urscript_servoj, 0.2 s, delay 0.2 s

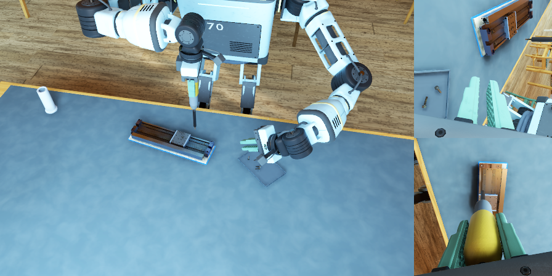R joints 122 22 -86 106 -81 95 -10, 432 -48 272, 1 -1 -100, 100 8 0, 34. L joints 80 40 -66 80 -63 79 -15, 484 136 98, -34 -72 -60, -52 -39 76, 12. Torso joints 429. Base. Camera 1236 161 1013, -63 -13 -76, -19 98 -1
servoj([2.1342, 0.3813, -1.5015, 1.8507, -1.4172, 1.6548, -0.1671]) # right
rq_move(175) # right
servoj([1.3918, 0.6898, -1.1528, 1.3926, -1.0938, 1.3778, -0.2596]) # left
rq_move(228) # left
set_torso([0.429])
set_base([0.000, 0.000, 0.0000])

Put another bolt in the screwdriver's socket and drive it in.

servoj([2.0709, 0.5609, -1.5301, 2.0197, -1.4783, 1.6244, -0.1844]) # right
rq_move(254) # right
servoj([1.5068, 0.7244, -1.3065, 1.5013, -1.2685, 1.3050, 0.5052]) # left
rq_move(221) # left
